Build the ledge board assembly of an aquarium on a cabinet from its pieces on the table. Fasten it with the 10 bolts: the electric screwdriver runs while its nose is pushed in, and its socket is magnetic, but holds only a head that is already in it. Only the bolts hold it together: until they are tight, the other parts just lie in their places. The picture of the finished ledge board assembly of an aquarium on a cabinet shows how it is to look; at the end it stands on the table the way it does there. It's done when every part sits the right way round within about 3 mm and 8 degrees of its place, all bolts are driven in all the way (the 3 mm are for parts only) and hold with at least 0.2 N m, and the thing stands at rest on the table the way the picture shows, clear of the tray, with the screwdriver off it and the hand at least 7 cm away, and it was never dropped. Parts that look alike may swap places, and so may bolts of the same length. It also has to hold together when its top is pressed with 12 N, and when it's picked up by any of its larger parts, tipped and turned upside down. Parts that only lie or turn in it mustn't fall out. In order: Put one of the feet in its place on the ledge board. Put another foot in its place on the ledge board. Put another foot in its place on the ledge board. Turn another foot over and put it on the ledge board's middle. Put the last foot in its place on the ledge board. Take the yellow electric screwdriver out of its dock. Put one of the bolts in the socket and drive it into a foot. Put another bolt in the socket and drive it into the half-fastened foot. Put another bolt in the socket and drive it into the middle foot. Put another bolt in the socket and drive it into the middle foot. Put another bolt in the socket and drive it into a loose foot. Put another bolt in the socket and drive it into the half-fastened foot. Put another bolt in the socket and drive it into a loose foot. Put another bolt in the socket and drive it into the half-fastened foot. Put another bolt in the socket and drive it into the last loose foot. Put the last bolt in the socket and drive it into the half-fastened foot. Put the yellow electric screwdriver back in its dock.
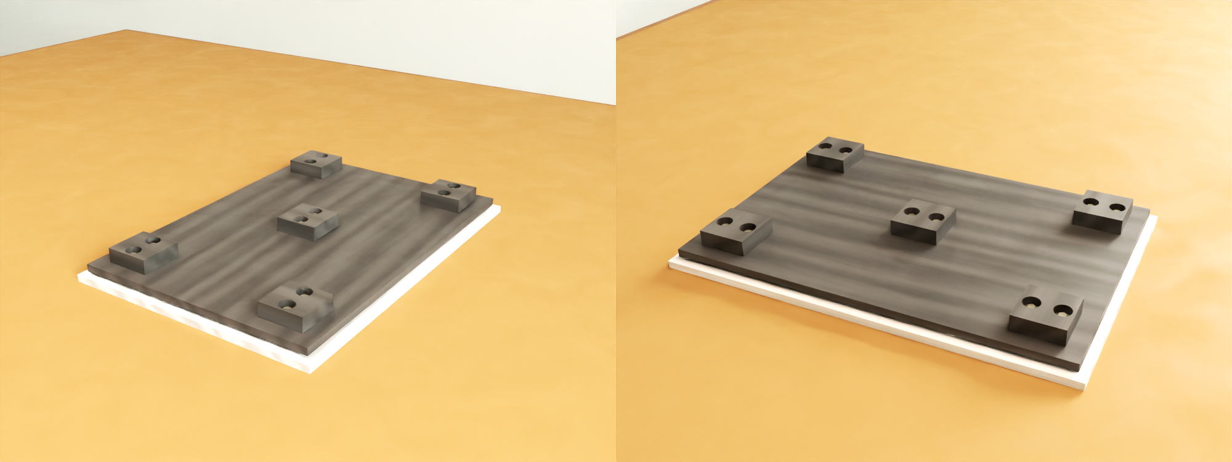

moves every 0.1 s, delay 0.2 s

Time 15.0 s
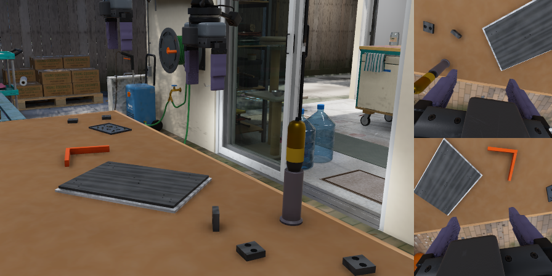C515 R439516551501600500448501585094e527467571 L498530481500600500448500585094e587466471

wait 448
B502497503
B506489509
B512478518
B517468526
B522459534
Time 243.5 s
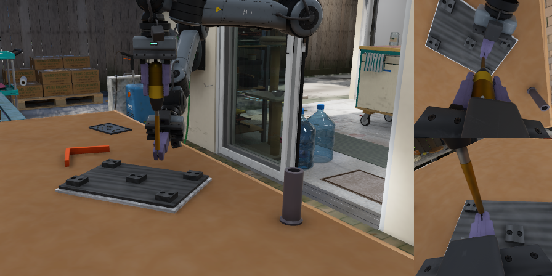C515 R470576500491544411401501510002e488499622 L469538499500600500600500500035e554492522

L500500499500497500500
L500500499500498500500
hold
L500500500499499500500
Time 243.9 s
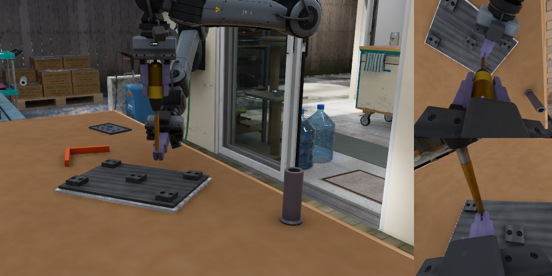C515 R470576500491544411401501510002e488499622 L469538499500600501600500504035e554492523

hold
hold
hold
hold
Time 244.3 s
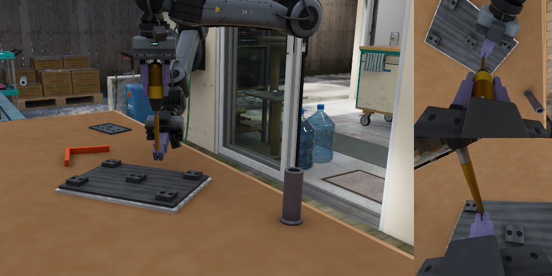C515 R470576500491544411401501510002e488499622 L469538499500600500600500505035e554492522

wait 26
R500500500500500500514 L500499500
R500500500500500500512
hold
hold
hold
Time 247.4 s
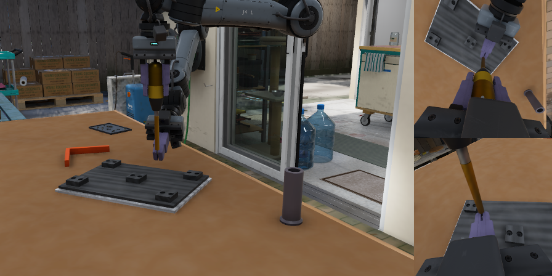C515 R470576499491544411401501510015e488499622 L469538499500600500600500505035e554492522

L500499500
R500500502
R500498509500501499500
R500496519501502496495 L500500499
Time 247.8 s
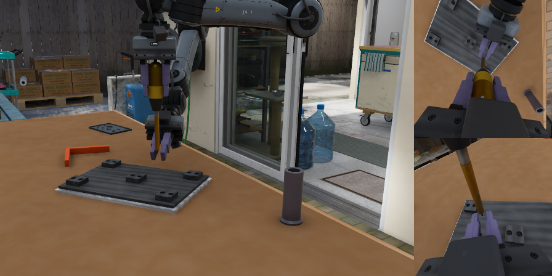C515 R470576500491544411401501510014e488499622 L469538499500600500600500505035e554492522

R496498532502504492500 L500501493
R489499540502507488500 L501503485
R482500544503511483500 L507510477
R478500544505513480500 L514517471
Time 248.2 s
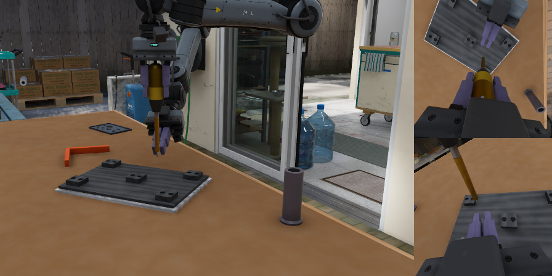C515 R467575513491548413402512517007e490497634 L469539496500600500600500505035e553492523

R478501544505513479500 L520521471
R478501544504513479500 L520520475
R478502547504514479500 L514518483
R478503549505514479500 L507515491
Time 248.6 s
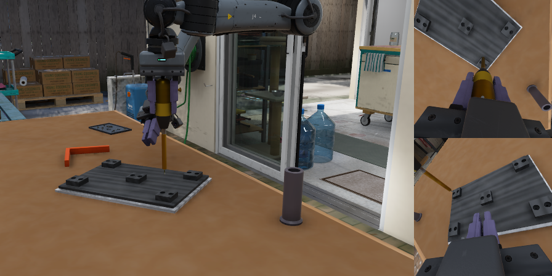C515 R457575536490558419419543540007e492493647 L478549483500600500600500505035e555491525

R478504549505514479500 L502508497
R477503548505515480500 L500502499
R476503545505515481500
R475503544504516481500
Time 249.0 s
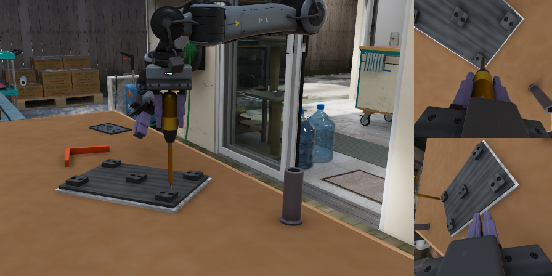C515 R448576555492566425443559558007e491487658 L478552481500600500600500505035e557491522

R475501544505517481500e491490517
R476500546506517482500
R477500546506518483500
R479501546505519483500
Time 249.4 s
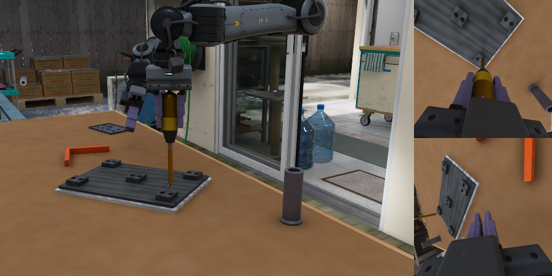C515 R437577576493573432479565573007e488483666 L478552481500600500600500505035e557491522

R479502546505518483500
R478503547506518483500
R477502547506519484500
R477500547506519484500
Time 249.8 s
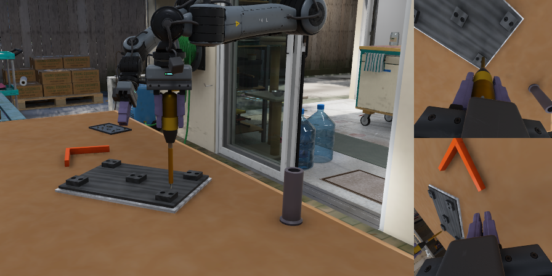C515 R428578597495580440517559578007e485479671 L478552481500600500600500505035e557491523

R476500547506519485500
R474501546507520486500
R476503545507521487500
R477503545507521487500
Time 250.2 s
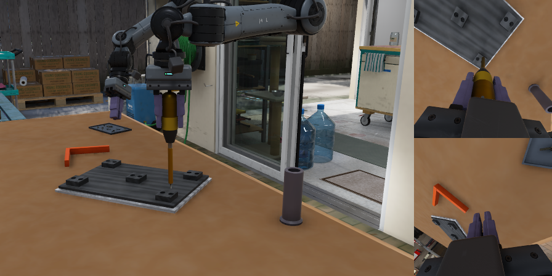C515 R416578621498587450557542571007e478477673 L478552481500600500600500505035e557491522

R476503546507521488500
R474502547507521488500
R476502549507522488500
R478503548508522488500
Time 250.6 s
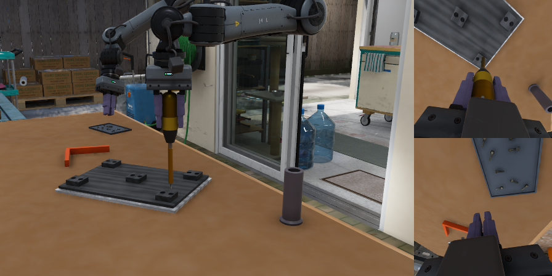C515 R407579640500591459581524553007e469476673 L479552481500600500600500505035e557491522

R484515540508521489500
R487526529507520490500
R494527514506515493500
R497521504504509496500
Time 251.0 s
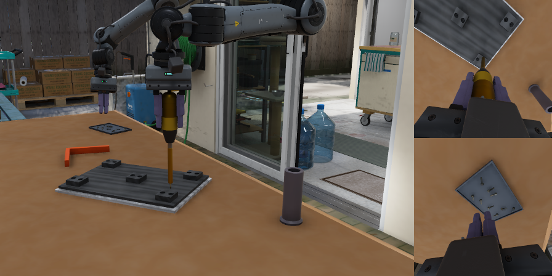C515 R400586658504595468597504525007e455476668 L478552482500600500600500505035e557491522

R500513501
hold
hold
R500500500501500500500
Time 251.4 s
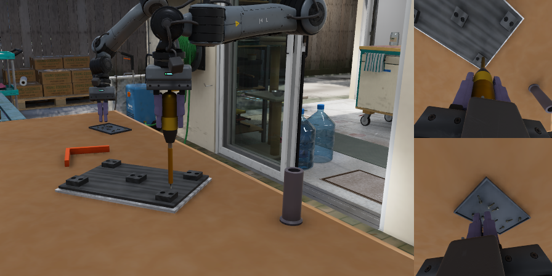C515 R399591659505595470599500517007e450477663 L478552481500600500600500505035e557491522

R500500500
hold
hold
hold
hold
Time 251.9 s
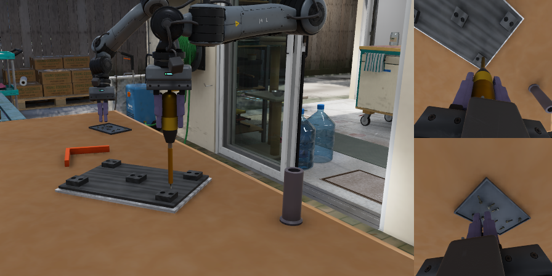C515 R399591659505596471599500517007e451477664 L478552481500600500600500505035e557491522

hold
hold
hold
hold
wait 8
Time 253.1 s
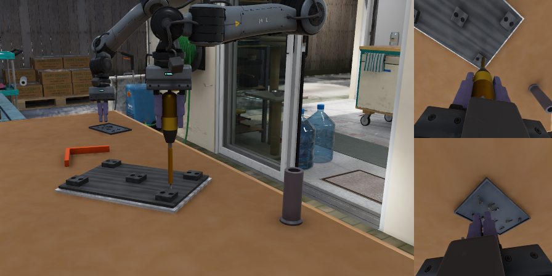C515 R399591659505596471599500517007e451477664 L478552481500600500600500505035e557491522

hold
hold
hold
hold
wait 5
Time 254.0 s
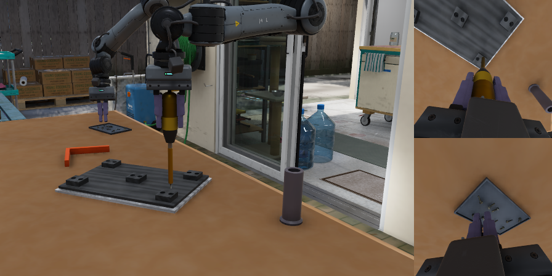C515 R399591659505596471599500517007e451477664 L478552481500600500600500505035e557491522

hold
hold
hold
hold
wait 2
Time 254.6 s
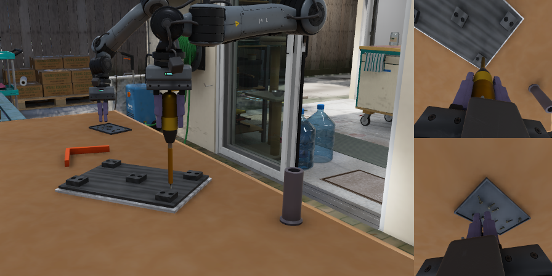C515 R399591659505596471599500517007e451477664 L478552481500600500600500505035e557491522

hold
hold
hold
hold
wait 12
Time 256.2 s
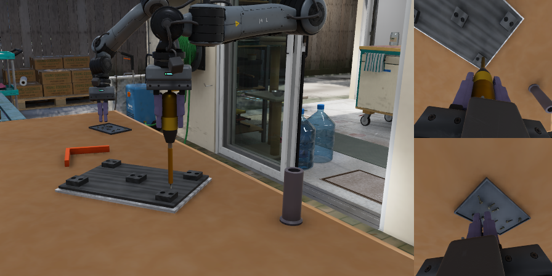C515 R399591659505596471599500517007e451477664 L478552481500600500600500505035e557491522

hold
hold
hold
hold
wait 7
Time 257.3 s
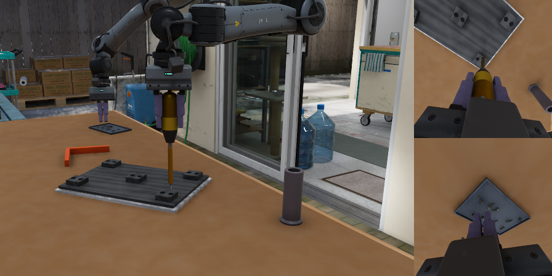C515 R399591659505596471599500517007e451477664 L478552481500600500600500505035e557491522

hold
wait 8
R500502496501502501500 L500500495
R501503491502504502500 L501501490
R502504486503505503500 L501501488
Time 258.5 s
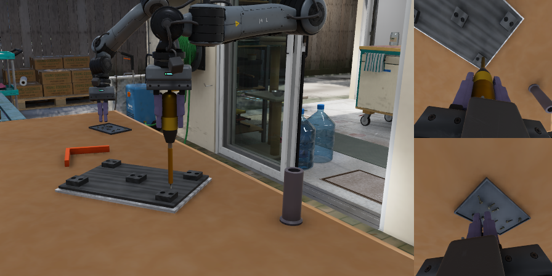C515 R399591659505596472599500516007e452478664 L478552481500600500600500505035e556492523

R501504483504506503500 L500502488
R501503484504506503500 L500504492
R502503486503505503500 L501505496
R502505492502503502500 L501503500
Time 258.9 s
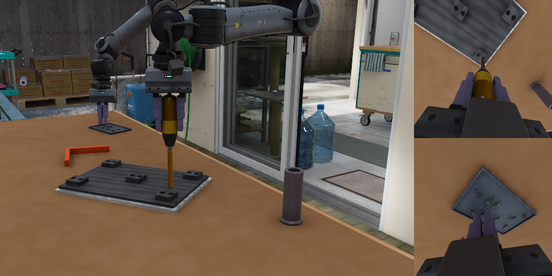C515 R399593652498597477600504507007e461481665 L479554476500600500600500505035e553492523

R501506496 L500501502
R499505499500501500500
R499503500
R500502500 L500500499
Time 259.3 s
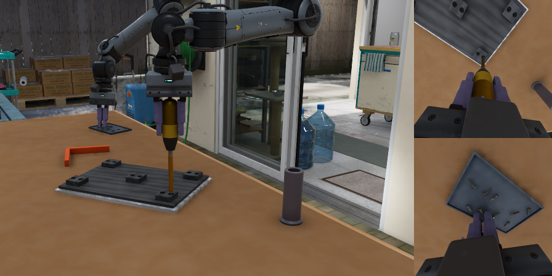C515 R400595649496598479600505504007e463482663 L479555476500600500600500505035e554492522

R500502500 L500500498
hold
R500501500 L501499500
R500502500 L501499501
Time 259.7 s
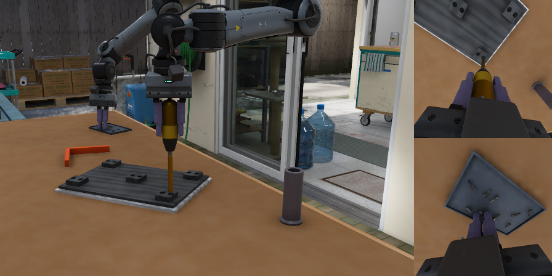C515 R400596649496598479600505504007e463483663 L479555476500600500600500505035e553493522

L501499501
L499499501
L498499501
L498499500
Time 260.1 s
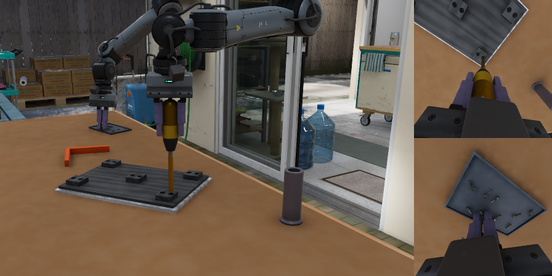C515 R400596649496598479600505504008e463483663 L479555476500600500600500505035e555492522

L500499499501500500500
L502499498
L503500499
hold
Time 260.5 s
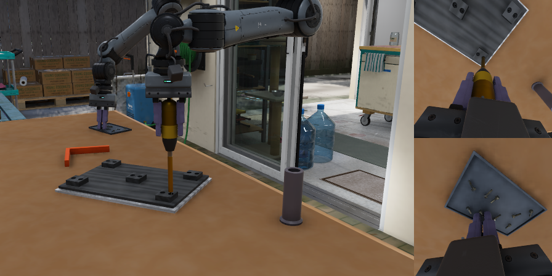C515 R400596649496598479600505504008e463483663 L479555476500600501600500505035e553493523

L500500501
L499500501
hold
hold
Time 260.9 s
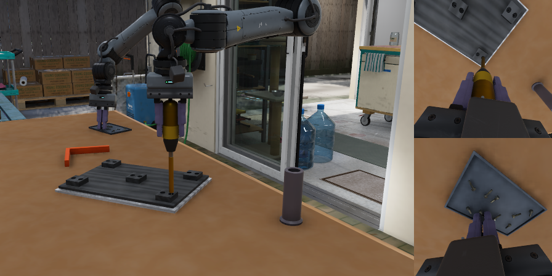C515 R400596649496598479600505504008e463483663 L479556476500600500600500505035e554492522

R500502500500500500492
hold
hold
hold
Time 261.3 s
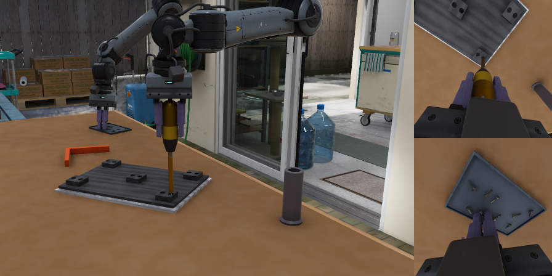C515 R400596649496598479600505504008e463483663 L479556476500600500600500505035e554492522

hold
hold
hold
R499502499
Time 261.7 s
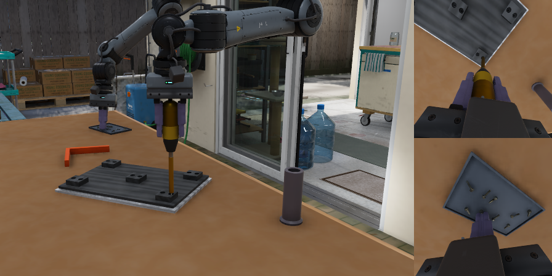C515 R400596650496598479600505504001e463483663 L479556476500600500600500505035e554492522

hold
hold
hold
hold
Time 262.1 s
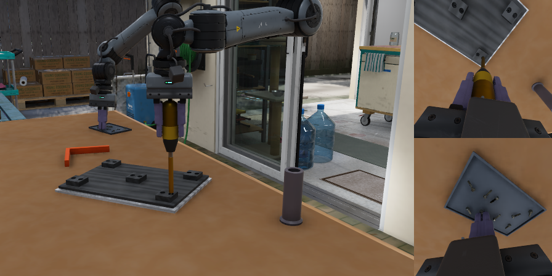C515 R400596650496598479600505504002e463483663 L479556476500600500600500505035e554492522

hold
hold
hold
hold
hold
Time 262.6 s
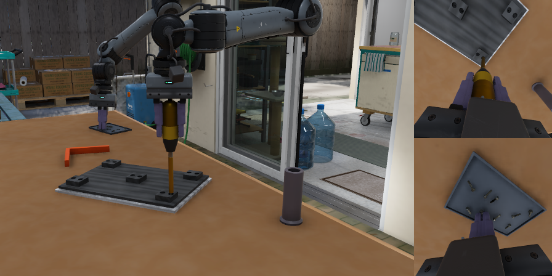C515 R400596650496598479600505504002e463483663 L479556476500600500600500505035e554492522

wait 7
R499501499
R499494499500499501500 L500500500
R499485499499498501500 L499501500
R501472499499493502500e509487519 L499503500
R502462496498486503500 L500503501
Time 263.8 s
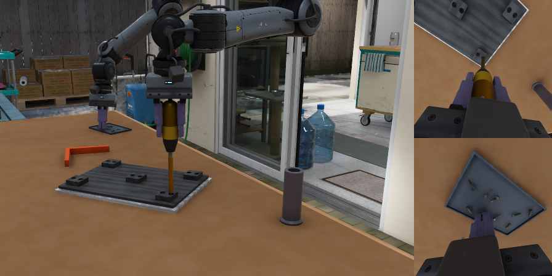C515 R400594649495598479600506505002e464482665 L479556476500600500600500505035e554493522

R510469482497480505500 L500503501
R517482465496476507500 L501505502
R523493454496476508500 L502505501
R523497452496477508500 L502506501
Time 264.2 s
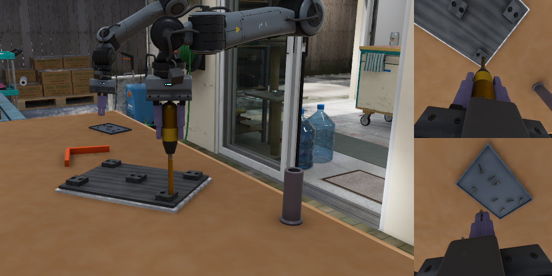C515 R404580641494596474594514532002e471476673 L479558476500600500600500505035e555492520

R522499452496477508500 L501506501
R521500452497477508500
R521500453497477508500 L501505502
R521499454497477508500
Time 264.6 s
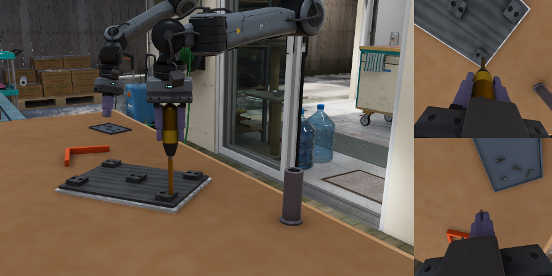C515 R413579619493594467574527562002e477478672 L479558476500600500600500505035e555492519

R521499455497478509500
R521498455497478510500 L501505501
R522499454497478510500e502506494
R522500453497478510500 L501505501
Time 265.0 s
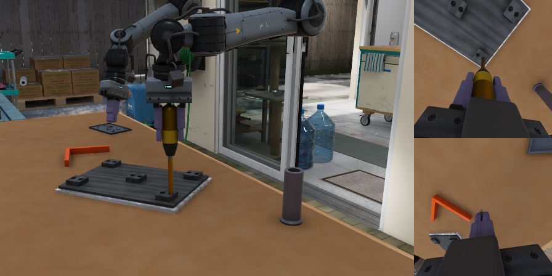C515 R421579601493592461548537580002e479480669 L479558476500600500600500505035e555492519

R521499453497479511500
R521499453497479512500 L501506501
R521500453497479512500
R521501453497479511500
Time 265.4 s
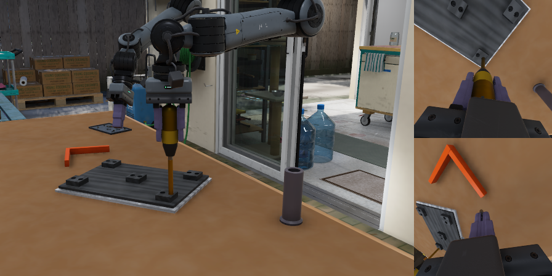C515 R431579577492589454507546588002e480484664 L479558476500600500600500505035e555493520

R522501454497479511500 L501506501
R523501455497479512500
R523500455498479513500
R522499455498479513500e493510479 L501506502
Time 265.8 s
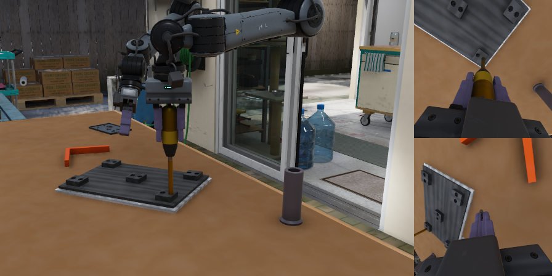C515 R441579555492585448470548582002e479490655 L479559476500600500600500505035e555493520

R521498455497480513500
R522497455497481514500
R524498455497481515500 L502506501
R523499457497481515500 L502506500
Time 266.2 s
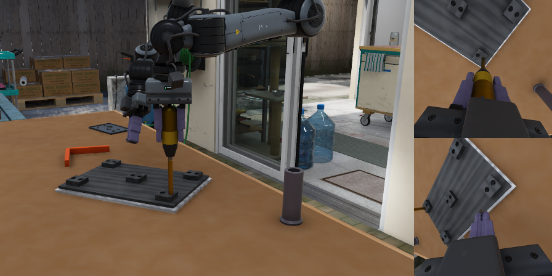C515 R451579534492581442437541566002e477494645 L479559476500600500600500505035e555493519

R522499458498481515500
R522498457498481515500 L501506501
R522498455497481515500e490505465
R521500456497481515500 L501506501
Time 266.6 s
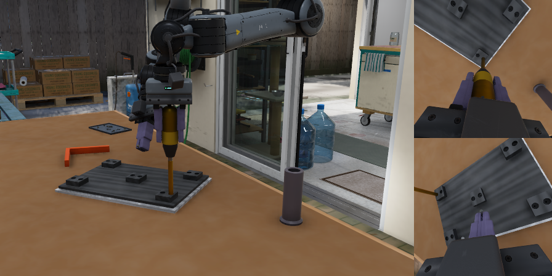C515 R460578514492577437413525542002e475498632 L479559476500600501600500505035e555493520

R516509465498482515500
R513519475498483514500 L501506501
R507523488498489509500
R503522497499496504500 L501506501
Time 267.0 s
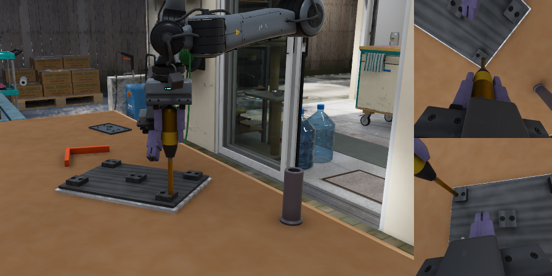C515 R467581499493573432402507518002e471499616 L479559476500600501600500505035e555493519

R501517501500499501500
R501510501
R500505501
R500504501
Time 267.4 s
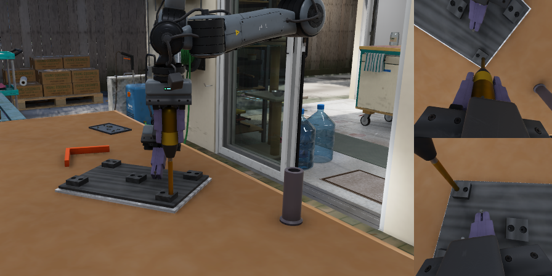C515 R469589497493572431401501511002e472499610 L479559476500600501600500505035e555493519

R500503501
R500502500
R500502500
R500502500
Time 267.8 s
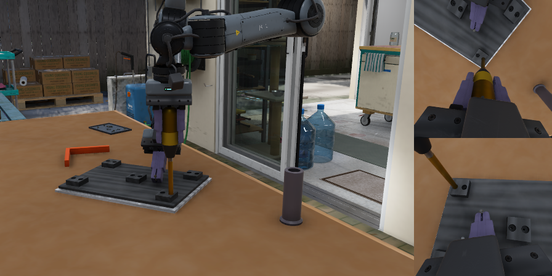C515 R469591497493572431401501511002e472499609 L479559476500600500600500505035e555493519

R500502501
R500502502
hold
hold
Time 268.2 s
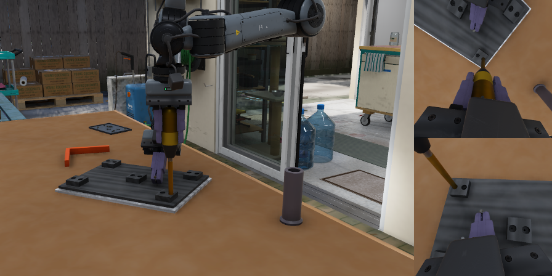C515 R469591497493572431401501511002e472499609 L479559476500600501600500505035e555493519

hold
hold
hold
hold
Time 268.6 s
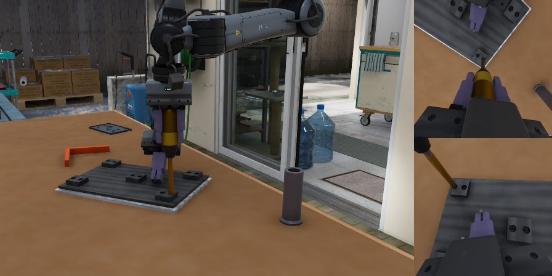C515 R469591497493572431401501511002e472499609 L479559476500600501600500505035e555493519

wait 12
Le508498495
Le510498496
hold
hold
L501503501
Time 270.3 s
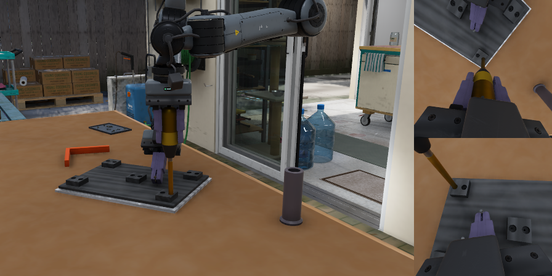C515 R469591497493572431401501511002e472499609 L479559476501600500600499505035e557492519

L501499501e505499498
L500495501
L501493501
L500488501
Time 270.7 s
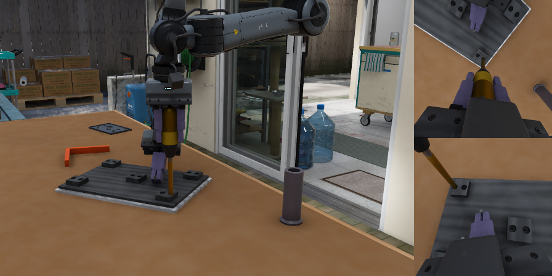C515 R469591497493572431401501511002e472499609 L479558476500600500600500505035e559492518

L500483500e497498507
R500498502 L500476500
R501491501499500500500 L500468499
R501484500495500501500 L499462500
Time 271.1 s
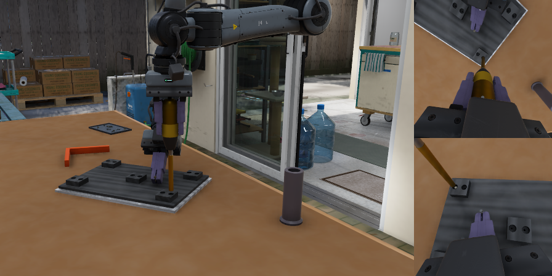C515 R469591497493572431401501511002e472499609 L479551476500600501600500505035e558491521

R500481502489500501500 L498458503
R500481504485500501500 L498463515500498500500
R501481505483500502500 L498473530500496500500e516497489
R502481504483500502500 L499485537500495499500
